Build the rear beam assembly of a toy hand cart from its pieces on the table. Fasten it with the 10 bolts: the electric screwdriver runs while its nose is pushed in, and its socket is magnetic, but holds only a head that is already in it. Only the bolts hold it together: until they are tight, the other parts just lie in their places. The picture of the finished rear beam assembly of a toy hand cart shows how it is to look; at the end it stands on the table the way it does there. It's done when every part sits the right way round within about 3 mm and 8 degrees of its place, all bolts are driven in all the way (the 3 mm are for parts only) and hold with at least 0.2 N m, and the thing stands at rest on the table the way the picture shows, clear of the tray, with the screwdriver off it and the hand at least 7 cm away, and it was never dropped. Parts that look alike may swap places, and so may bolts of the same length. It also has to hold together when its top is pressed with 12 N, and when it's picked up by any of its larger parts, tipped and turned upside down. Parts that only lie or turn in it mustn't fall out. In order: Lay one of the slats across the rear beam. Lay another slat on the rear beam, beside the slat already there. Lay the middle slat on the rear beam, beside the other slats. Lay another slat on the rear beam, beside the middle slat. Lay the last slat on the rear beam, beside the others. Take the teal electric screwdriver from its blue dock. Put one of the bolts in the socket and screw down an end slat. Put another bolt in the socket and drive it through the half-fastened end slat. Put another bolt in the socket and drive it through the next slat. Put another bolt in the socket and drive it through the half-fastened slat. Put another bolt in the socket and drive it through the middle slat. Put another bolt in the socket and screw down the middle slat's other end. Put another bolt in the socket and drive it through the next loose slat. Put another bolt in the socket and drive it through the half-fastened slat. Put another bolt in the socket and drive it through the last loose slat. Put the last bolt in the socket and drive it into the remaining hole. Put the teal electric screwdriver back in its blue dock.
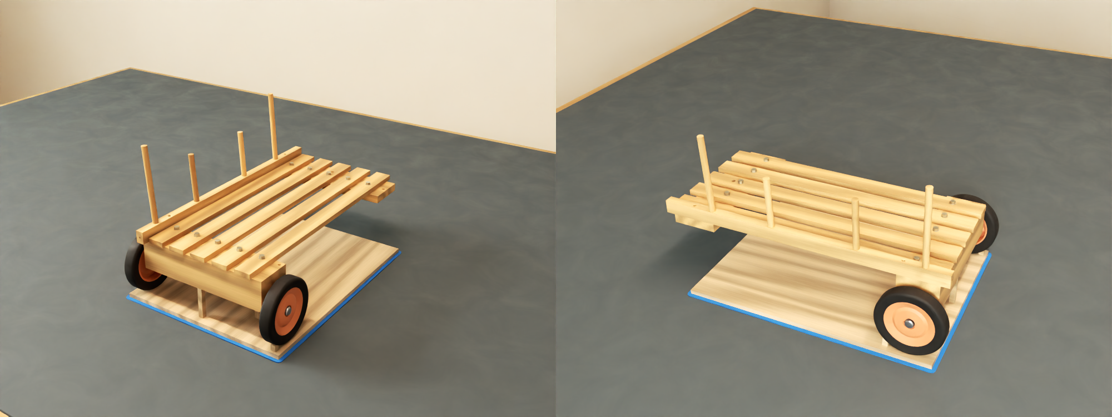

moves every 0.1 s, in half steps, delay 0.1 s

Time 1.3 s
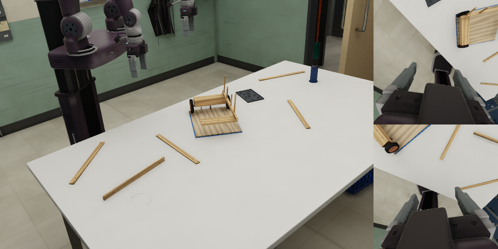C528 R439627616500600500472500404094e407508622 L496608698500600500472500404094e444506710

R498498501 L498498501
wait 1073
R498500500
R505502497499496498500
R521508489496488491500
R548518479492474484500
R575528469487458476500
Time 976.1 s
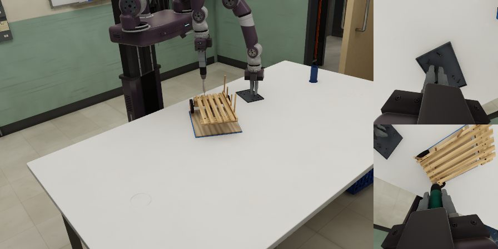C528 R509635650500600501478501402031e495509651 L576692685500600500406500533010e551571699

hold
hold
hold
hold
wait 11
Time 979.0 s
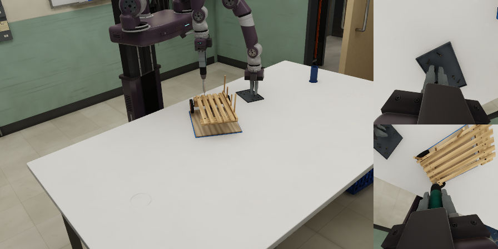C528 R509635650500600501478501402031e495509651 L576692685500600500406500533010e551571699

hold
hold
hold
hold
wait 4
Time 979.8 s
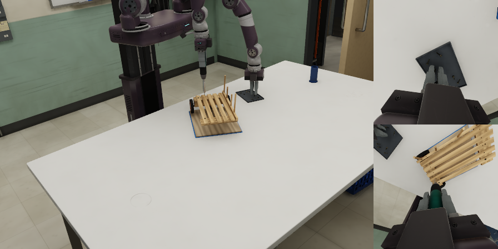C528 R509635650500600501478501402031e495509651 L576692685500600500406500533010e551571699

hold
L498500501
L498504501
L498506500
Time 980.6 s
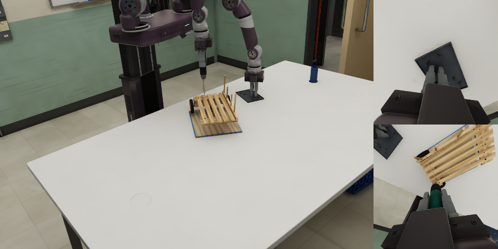C528 R509635650500600501478501402031e495509651 L576694685500600500406500533010e551573699

L498508501
L498506500
hold
L498500500
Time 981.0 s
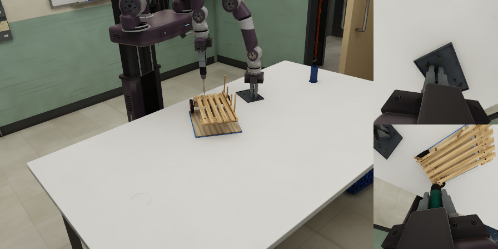C528 R509635650500600501478501402031e495509651 L576696685500600499406500533010e551575699

L498500501
L496502501
hold
L498500501
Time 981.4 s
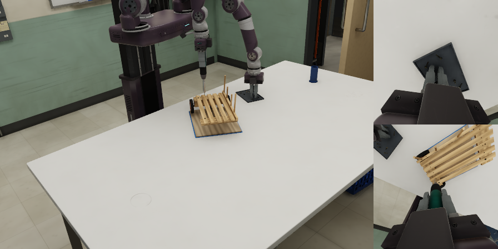C528 R509635650500600501478501402031e495509651 L575697685500600500406500533010e551575699

L498498500
hold
hold
hold
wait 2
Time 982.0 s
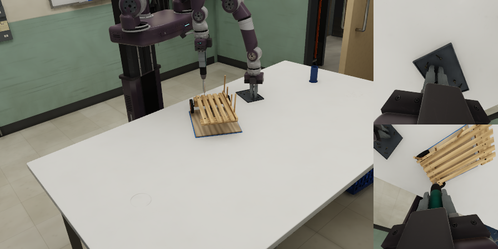C528 R509635650500600501478501402031e495509651 L575697685500600499406500533010e551575699

hold
hold
hold
L498498501
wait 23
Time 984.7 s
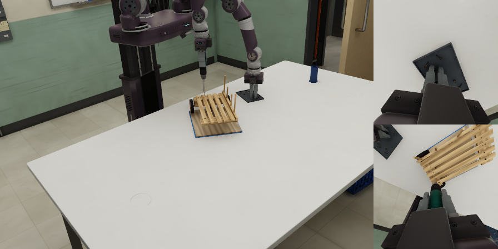C528 R509635650500600501478501402031e495509651 L575697685500600500406500533010e551575699

hold
hold
hold
hold
hold
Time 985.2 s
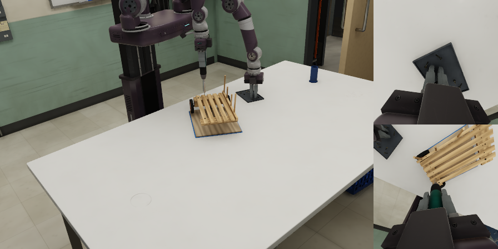C528 R509635650500600501478501402031e495509651 L575697685500600500406500533010e551575699

hold
hold
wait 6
R494500499
R492502498
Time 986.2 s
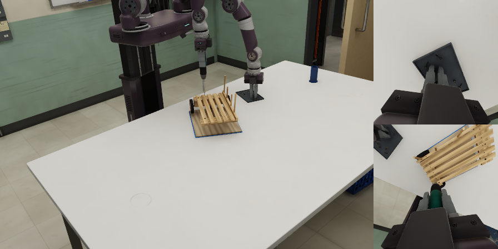C528 R509635650500600501478501402031e495509651 L575697685500600500406500533010e551575699

R492504498
R496504499
R496504501
R496504501
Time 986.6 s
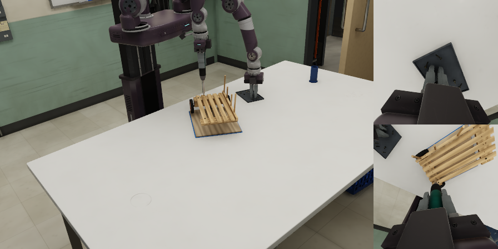C528 R509637649500600501478501402031e496511650 L575697685500600500406500533010e551575699

R498504500
hold
R498500500
hold
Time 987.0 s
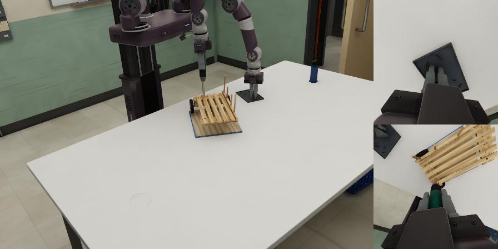C528 R509638649500600501478501402031e496512650 L575697685500600500406500533010e551575699

R496500501
R498500501
R498500501
hold
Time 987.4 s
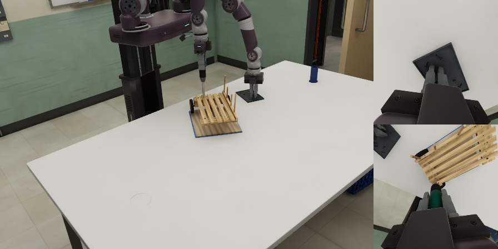C528 R509639649500600500478501403031e497512650 L575697685500600500406500533010e551575699

R498498500
R498500500
R498500500
R498500501
